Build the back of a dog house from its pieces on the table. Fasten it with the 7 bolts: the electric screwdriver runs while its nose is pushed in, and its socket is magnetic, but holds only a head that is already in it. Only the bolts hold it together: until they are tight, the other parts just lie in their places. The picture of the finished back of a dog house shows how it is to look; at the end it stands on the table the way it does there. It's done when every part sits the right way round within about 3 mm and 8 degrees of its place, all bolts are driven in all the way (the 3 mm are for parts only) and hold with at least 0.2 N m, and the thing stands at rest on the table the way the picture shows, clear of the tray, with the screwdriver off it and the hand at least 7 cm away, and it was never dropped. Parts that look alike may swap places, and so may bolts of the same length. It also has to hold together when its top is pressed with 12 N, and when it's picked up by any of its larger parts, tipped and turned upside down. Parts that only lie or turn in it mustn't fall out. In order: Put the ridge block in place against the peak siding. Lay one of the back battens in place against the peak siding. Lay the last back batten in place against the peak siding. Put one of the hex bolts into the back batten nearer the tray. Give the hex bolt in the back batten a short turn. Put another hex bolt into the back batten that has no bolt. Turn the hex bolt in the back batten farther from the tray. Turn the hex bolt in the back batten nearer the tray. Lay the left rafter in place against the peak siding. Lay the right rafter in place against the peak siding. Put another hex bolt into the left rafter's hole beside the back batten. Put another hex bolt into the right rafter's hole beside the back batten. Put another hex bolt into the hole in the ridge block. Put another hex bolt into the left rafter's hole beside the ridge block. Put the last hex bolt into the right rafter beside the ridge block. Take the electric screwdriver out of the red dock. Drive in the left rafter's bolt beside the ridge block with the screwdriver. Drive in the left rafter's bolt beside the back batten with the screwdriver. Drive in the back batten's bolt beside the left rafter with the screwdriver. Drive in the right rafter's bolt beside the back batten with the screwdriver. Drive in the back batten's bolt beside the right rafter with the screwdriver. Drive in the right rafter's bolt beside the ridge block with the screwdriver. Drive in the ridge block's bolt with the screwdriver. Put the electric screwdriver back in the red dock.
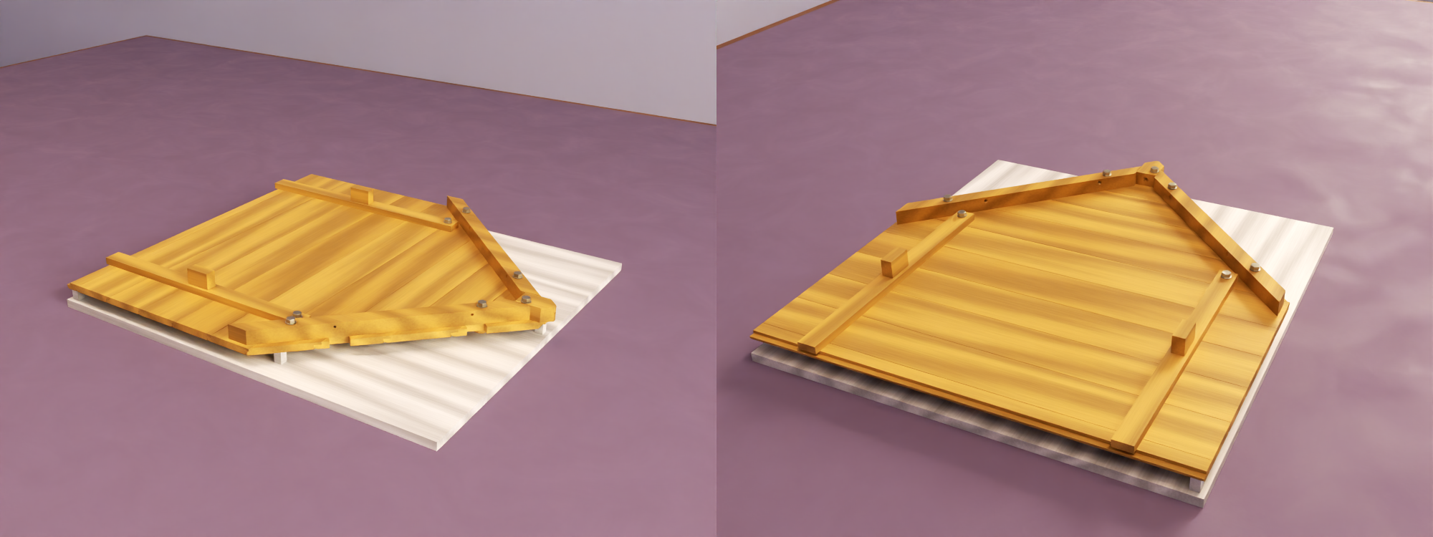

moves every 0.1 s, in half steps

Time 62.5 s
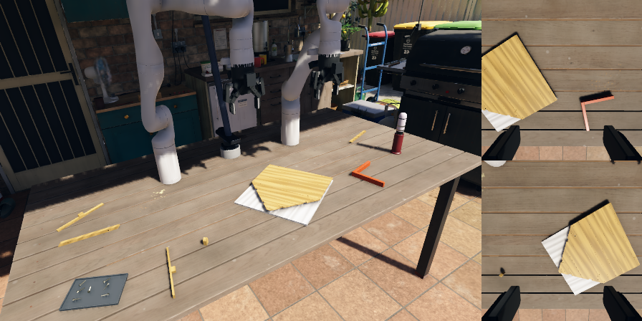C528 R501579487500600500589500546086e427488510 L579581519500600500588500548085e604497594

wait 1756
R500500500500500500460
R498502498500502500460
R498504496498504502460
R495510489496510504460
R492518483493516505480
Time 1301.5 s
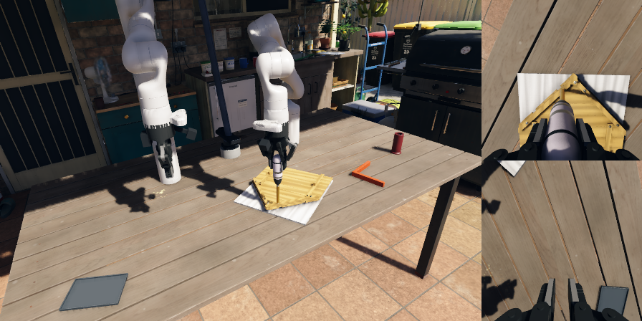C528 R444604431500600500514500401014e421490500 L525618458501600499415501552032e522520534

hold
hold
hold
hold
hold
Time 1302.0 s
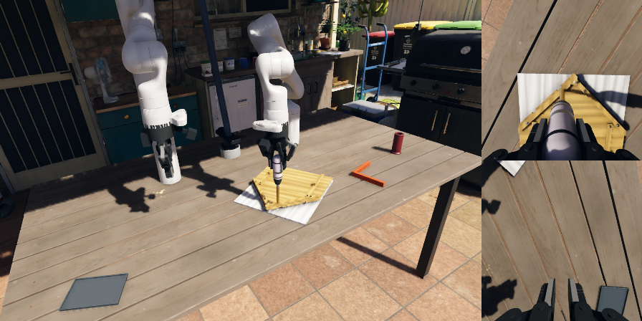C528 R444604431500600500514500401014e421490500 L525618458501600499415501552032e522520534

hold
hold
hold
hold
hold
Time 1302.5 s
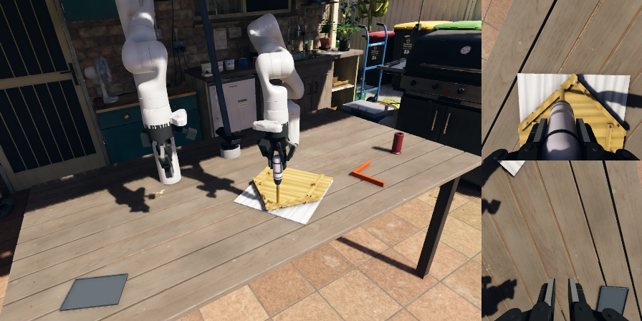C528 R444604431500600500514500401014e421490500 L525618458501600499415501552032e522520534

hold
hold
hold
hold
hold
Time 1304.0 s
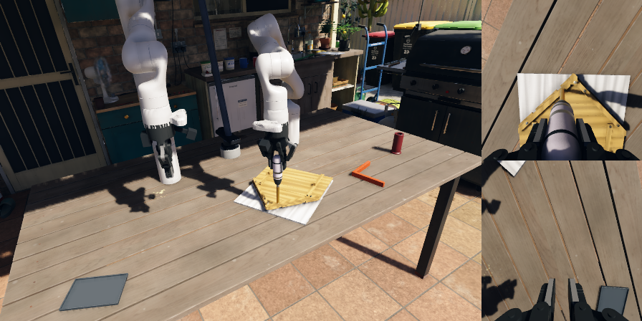C528 R444604431500600500514500401014e421490500 L525618458501600499415501552032e522520534

hold
hold
hold
hold
hold
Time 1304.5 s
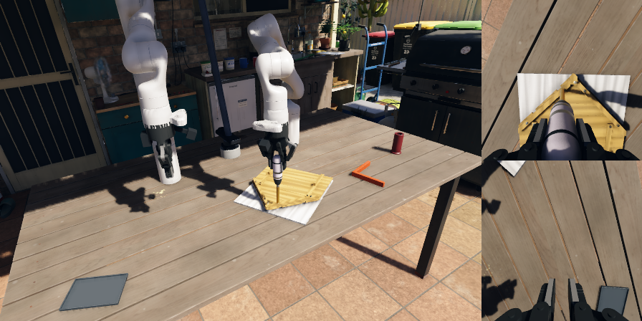C528 R444604431500600500514500401014e421490500 L525618458501600499415501552032e522520534

hold
hold
hold
hold
hold
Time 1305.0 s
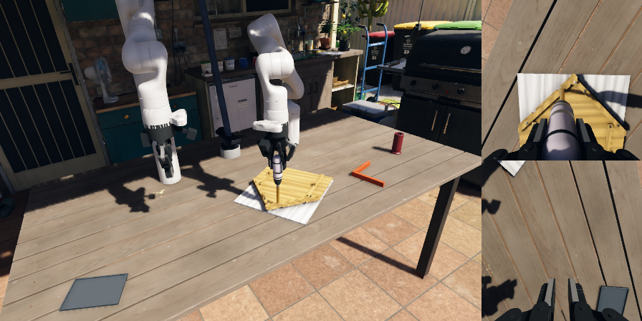C528 R444604431500600500514500401014e421490500 L525618458501600499415501552032e522520534

hold
hold
hold
hold
hold
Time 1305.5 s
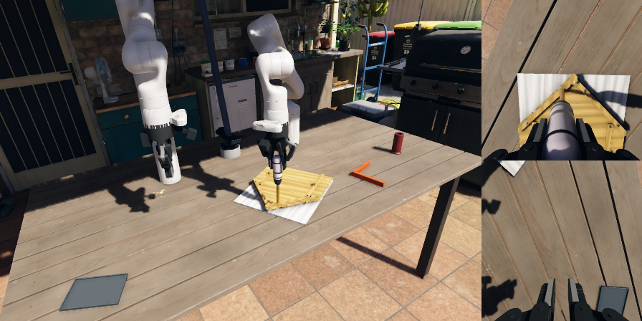C528 R444604431500600500514500401014e421490500 L525618458501600499415501552032e522520534

hold
hold
hold
hold
hold
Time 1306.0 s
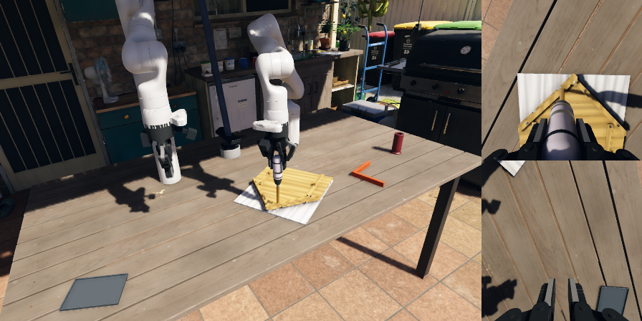C528 R444604431500600500514500401014e421490500 L525618458501600499415501552032e522520534

hold
L500510500
hold
L500512502
hold
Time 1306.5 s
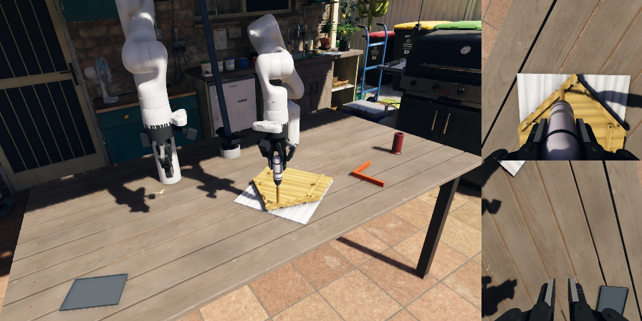C528 R444604431500600500514500401014e421490500 L525619458501600500415501552032e522520534

hold
L500510502
hold
hold
hold
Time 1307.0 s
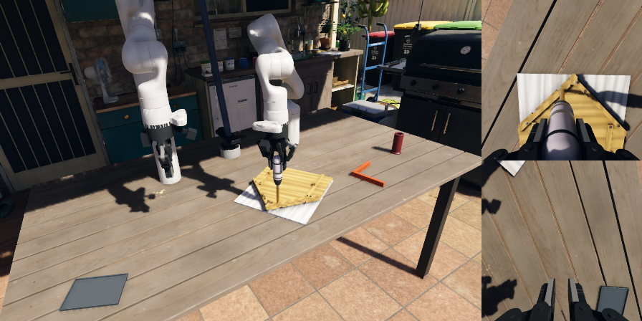C528 R444604431500600500514500401014e421490500 L525619458501600499415501552032e522520534

hold
hold
L502512502
hold
hold
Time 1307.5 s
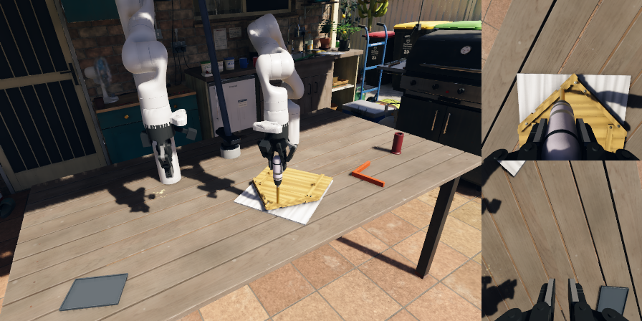C528 R444604431500600500514500401014e421490500 L525619458501600499415501552032e522520534

hold
L500510502
hold
hold
hold
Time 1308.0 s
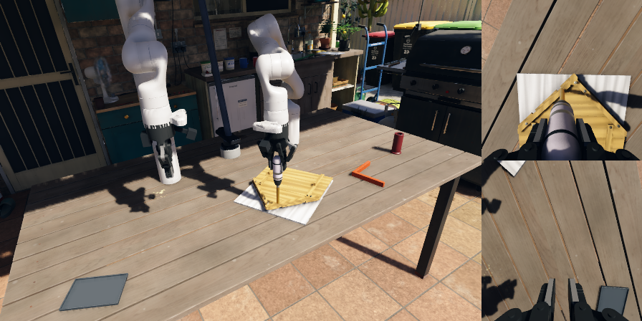C528 R444604431500600500514500401014e421490500 L525619458501600499415501552032e522520534

hold
L502512502
hold
hold
hold
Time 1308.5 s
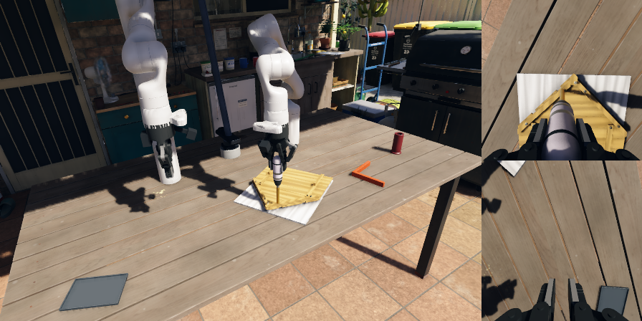C528 R444604431500600500514500401014e421490500 L525619458501600499415501552032e522520534

hold
hold
hold
hold
hold
L500512502
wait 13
L500510502
L498504502
L496500502498500496500
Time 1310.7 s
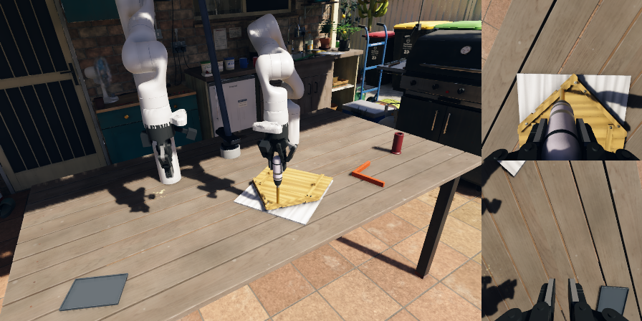C528 R444604431500600500514500401014e421490500 L525619458501600499415501552032e522520534

L489500505495500491500
L485500510493500487500
L479502512490502485500
L476504516488500481500
L472506515486500478500
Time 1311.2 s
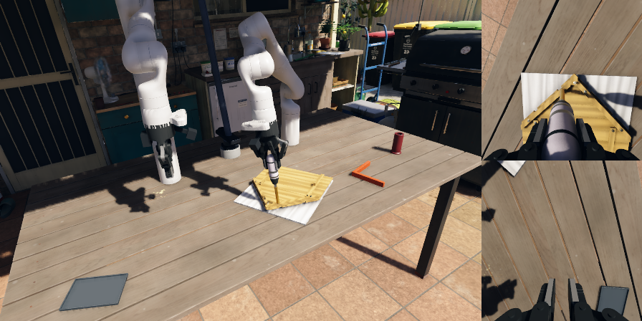C528 R444604431500600500514500401014e421490500 L520619460514599492416516552032e512518542

L474508517486500478500
L476508516488500481500
L476508514488500481500
L481508510490500485500
L487504507493500489500
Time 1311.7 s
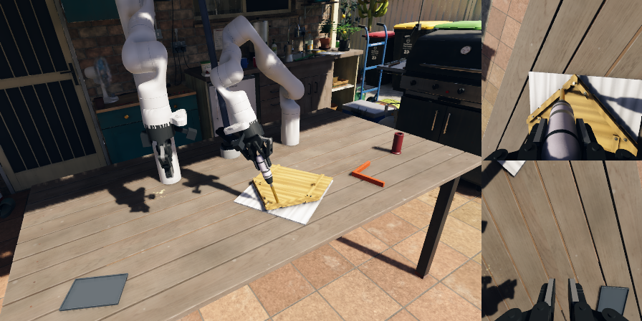C528 R444604431500600500514500401014e421490500 L513621465532593480421538548032e497521553

L496496504
L500490500
L500478500
L500472498502500500500e504496502
L503472494505500507500
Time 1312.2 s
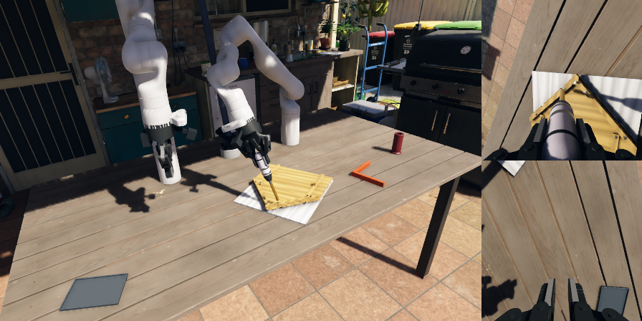C528 R444604431500600500514500401014e421490500 L513617465533592479421539548032e497520555

L505484490510500515500
L510488483514500524500
L510488479517500530500
L510484479519500530500
L508486479519500530500
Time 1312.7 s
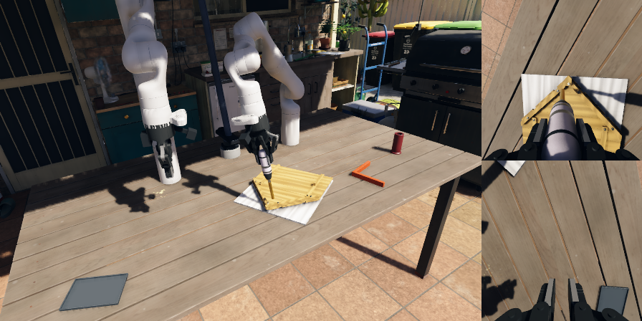C528 R444604431500600500514500401014e421490500 L515614461514599492416516552032e511518543

L506492485514500524500
L507496491508500515500
L500500496505500509500
hold
hold
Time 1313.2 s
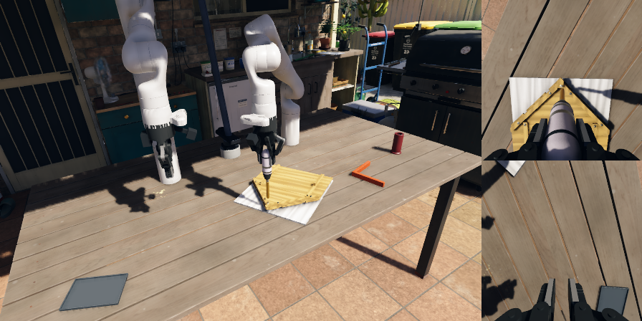C528 R444604431500600500514500401014e421490500 L516613458501600500415501552032e519520535

L500498498
hold
hold
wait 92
L498500498
L498502496
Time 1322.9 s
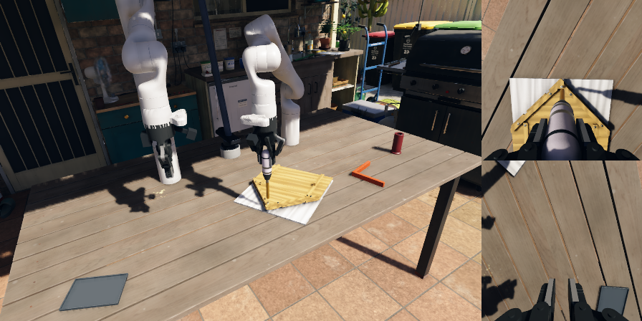C528 R444604431500600500514500401014e421490500 L516613458501600500415501552032e519520535

L498506496
L501508494
L501508494
L500506496
L498504498
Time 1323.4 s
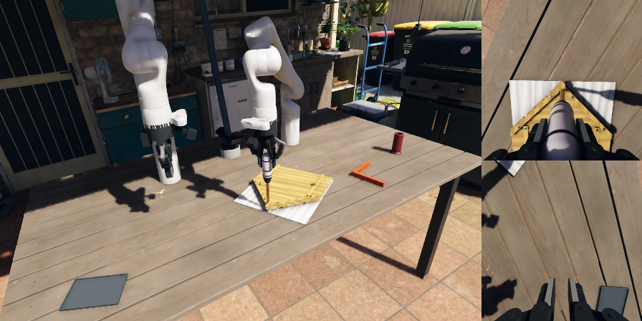C528 R444604431500600500514500401014e421490500 L516615457501600500415501552032e519522533

L498502500
L498502502
L500502502
L500502500
hold
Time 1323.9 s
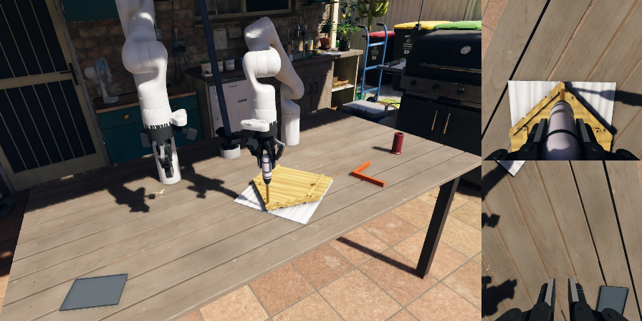C528 R444604431500600500514500401014e421490500 L516616457501600500415501552032e518522533

L500502500
L500502502
L498502502
hold
L500502502
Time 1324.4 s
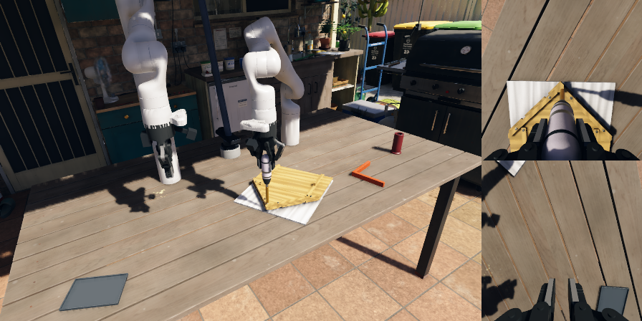C528 R444604431500600500514500401014e421490500 L515617457501600500415501552032e518522533

hold
hold
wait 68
L500504500
L500506500
L500510500
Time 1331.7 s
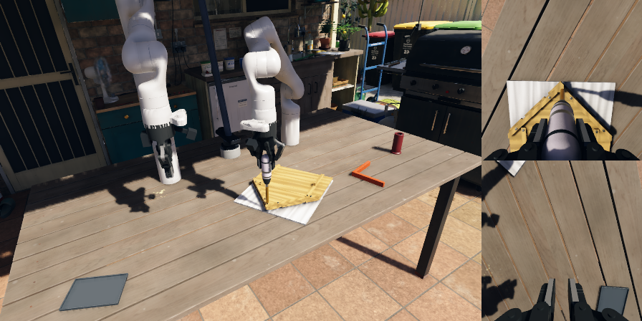C528 R444604431500600500514500401014e421490500 L515617457501600500415501552032e518522534

L500512500
L500512502
L500512502
hold
hold
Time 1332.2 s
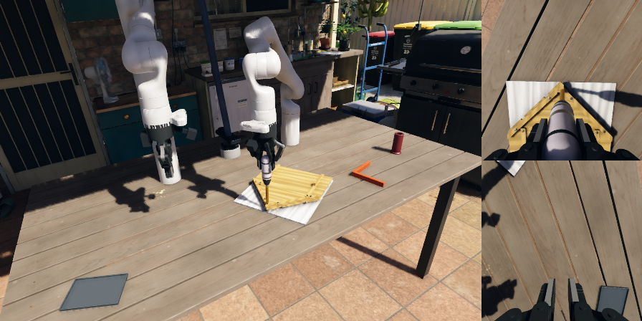C528 R444604431500600500514500401014e421490500 L515618457501600500415501552032e518522534

L500512502
hold
hold
hold
hold
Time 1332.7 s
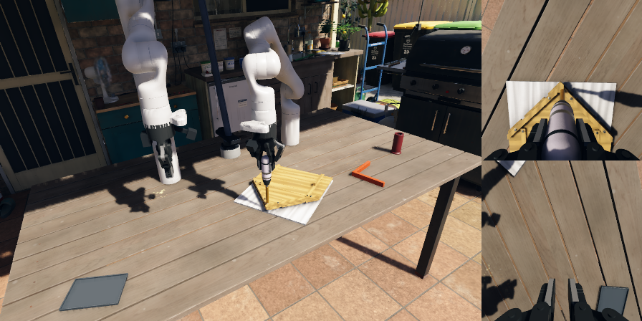C528 R444604431500600500514500401014e421490500 L515618457501600500415501552032e518522534

hold
hold
L500512502
hold
hold
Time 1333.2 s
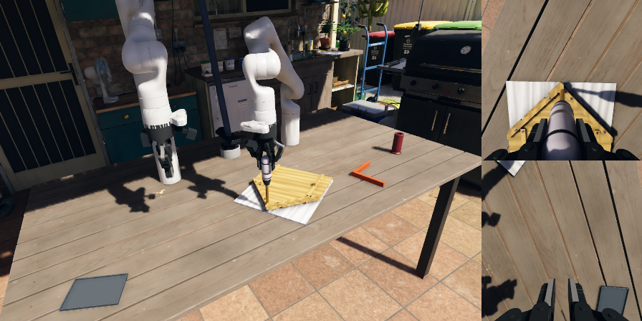C528 R444604431500600500514500401014e421490500 L515618457501600500415501552032e518522534

hold
L500510502
hold
hold
hold
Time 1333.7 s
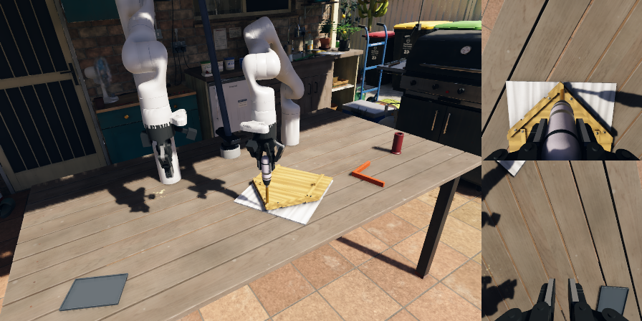C528 R444604431500600500514500401014e421490500 L515618457501600500415501552032e518522534

hold
hold
hold
hold
hold
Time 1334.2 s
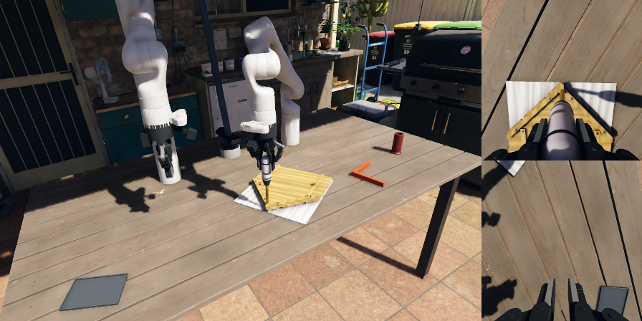C528 R444604431500600500514500401014e421490500 L515618457501600500415501552032e518522534

hold
hold
hold
hold
hold
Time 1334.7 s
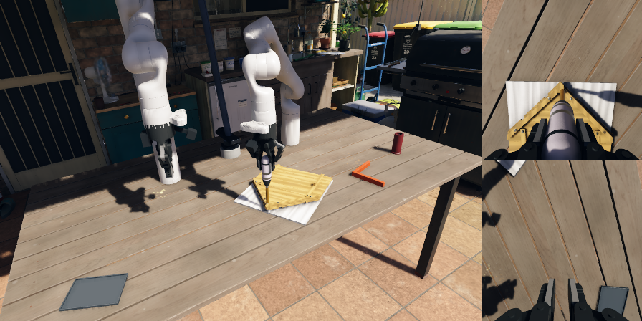C528 R444604431500600500514500401014e421490500 L515618457501600500415501552032e518522534

hold
hold
hold
hold
hold
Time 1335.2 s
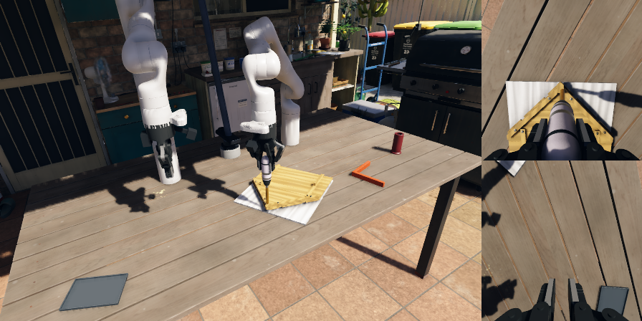C528 R444604431500600500514500401014e421490500 L515618457501600500415501552032e518522534

hold
hold
hold
hold
hold
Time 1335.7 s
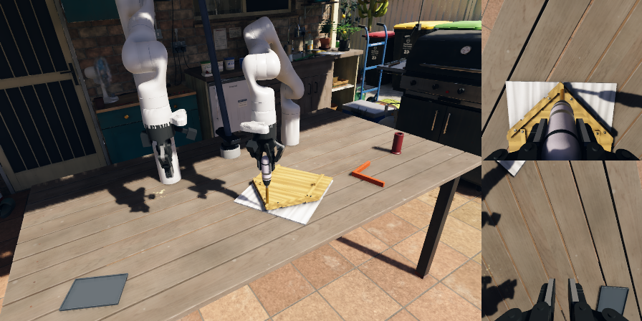C528 R444604431500600500514500401014e421490500 L515618457501600500415501552032e518522534

hold
hold
hold
hold
hold
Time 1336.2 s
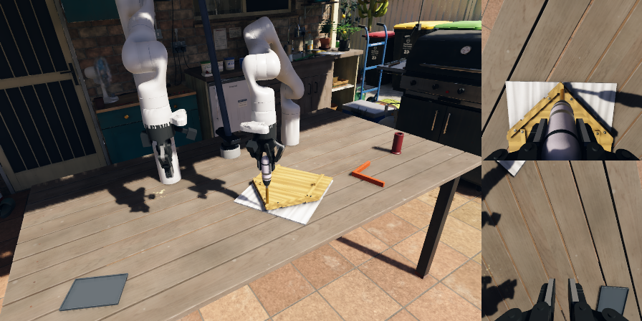C528 R444604431500600500514500401014e421490500 L515618457501600500415501552032e518522534

hold
hold
hold
hold
hold
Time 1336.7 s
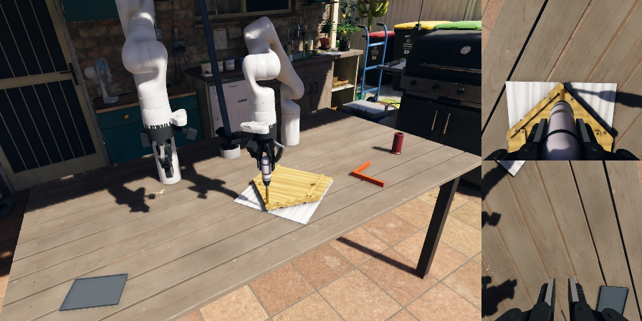C528 R444604431500600500514500401014e421490500 L515618457501600500415501552032e518522534

hold
hold
hold
hold
hold
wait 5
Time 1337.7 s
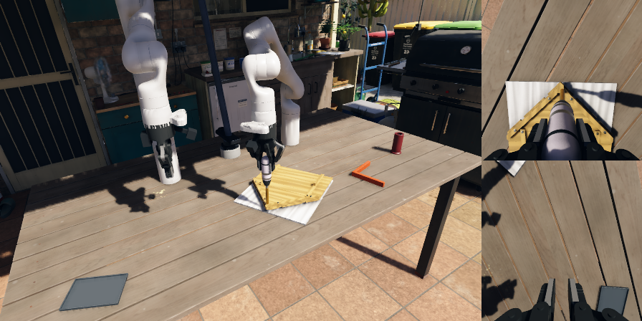C528 R444604431500600500514500401014e421490500 L515618457501600500415501552032e518522534

hold
hold
hold
hold
hold
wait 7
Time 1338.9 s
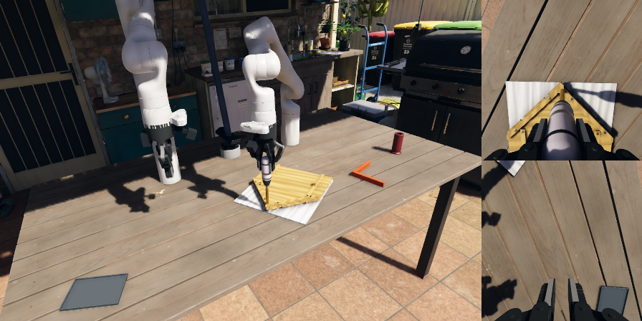C528 R444604431500600500514500401014e421490500 L515618457501600500415501552032e518522534

L500508502
L500510502
hold
L500510502
L500512502
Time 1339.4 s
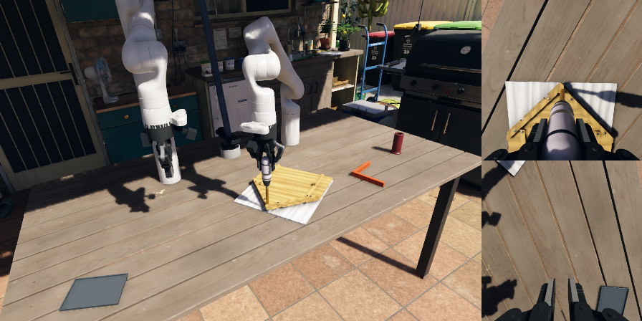C528 R444604431500600500514500401014e421490500 L515619457501600500415501552032e518522534

hold
hold
hold
hold
hold
